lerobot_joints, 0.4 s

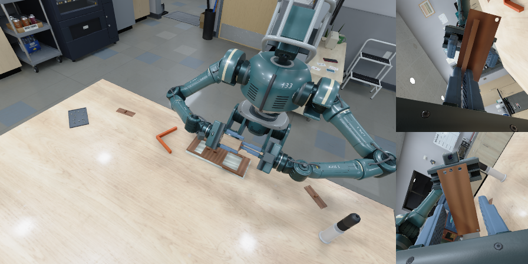R joints 37 44 -45 114 -49 42 -18, 398 -11 997, -1 100 1, 64 1 -77, 50. L joints 73 54 -84 112 -7 32 -47, 415 15 1023, 0 -100 0, 65 1 -76, 4. Torso joints 331. Base. Camera 978 73 1612, -64 -29 -71, -49 87 9
{"right_j1.pos": 37.0, "right_j2.pos": 44.1, "right_j3.pos": -45.1, "right_j4.pos": 113.8, "right_j5.pos": -48.8, "right_j6.pos": 41.8, "right_j7.pos": -17.6, "right_grip.pos": 45, "left_j1.pos": 72.8, "left_j2.pos": 53.8, "left_j3.pos": -84.5, "left_j4.pos": 112.2, "left_j5.pos": -6.5, "left_j6.pos": 31.8, "left_j7.pos": -47.2, "left_grip.pos": 4, "t1.pos": 330.8, "forward.pos": 0.0, "left.pos": 0.0, "turn_left.pos": 0.0}

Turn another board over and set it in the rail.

{"right_j1.pos": 37.4, "right_j2.pos": 43.7, "right_j3.pos": -45.7, "right_j4.pos": 113.8, "right_j5.pos": -49.4, "right_j6.pos": 41.3, "right_j7.pos": -17.1, "right_grip.pos": 45, "left_j1.pos": 72.8, "left_j2.pos": 53.8, "left_j3.pos": -84.4, "left_j4.pos": 112.2, "left_j5.pos": -6.5, "left_j6.pos": 31.8, "left_j7.pos": -47.2, "left_grip.pos": 0, "t1.pos": 330.8, "forward.pos": 0.0, "left.pos": -0.1, "turn_left.pos": 0.0}
